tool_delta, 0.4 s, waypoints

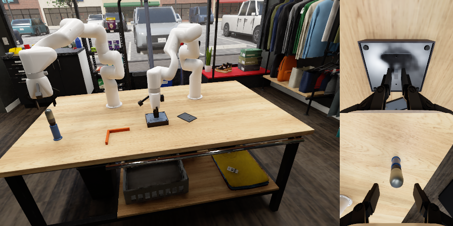R -681 407 955, -1 100 0, -90 -1 -44, 70. L -111 568 1124, -1 100 0, -21 0 98, 20. Camera 629, -2 45 89, 100 4 0

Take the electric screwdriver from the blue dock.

R500500500 L494500469500500496500
